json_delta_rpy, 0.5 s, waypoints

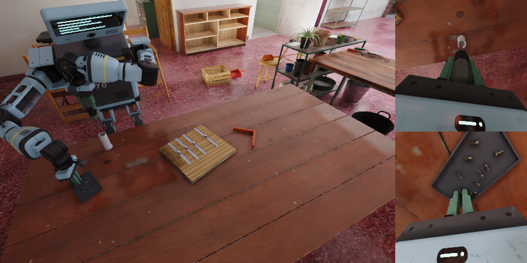R 548 -243 15, 1 0 -100, 97 -23 1, 7. L 359 -91 279, 0 -1 -100, -41 -91 1, 34. Base. Camera 1260 88 766, -70 29 -66, 40 91 -3

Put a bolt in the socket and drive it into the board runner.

{"right": {"position": {"x": 0.0, "y": 0.0, "z": -2.0}, "grip": 0.00}, "left": {"position": {"x": 54.3, "y": 76.0, "z": 13.5}, "rotation": {"roll": -9.9, "pitch": 3.0, "yaw": 2.4}, "grip": 0.00}, "base": {"forward": 0.1, "left": 0.2, "turn_left": 0.0}}
